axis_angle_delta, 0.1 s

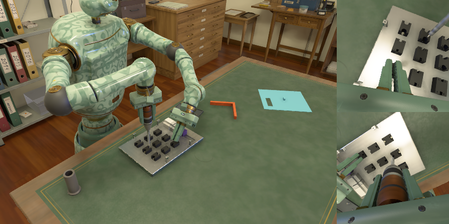R 483 -212 182, 0 0 -100, -57 -82 0, 38. L 568 -135 55, -12 -66 -74, -98 18 0, 6. Base. Camera 930 -903 775, -38 73 -57, 89 45 -1

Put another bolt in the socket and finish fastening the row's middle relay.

right position: 0.0 0.0 0.1; gripper: 2.8
left position: 0.1 0.0 -0.4; gripper: 0.8
base: 0.0 0.0 0.0
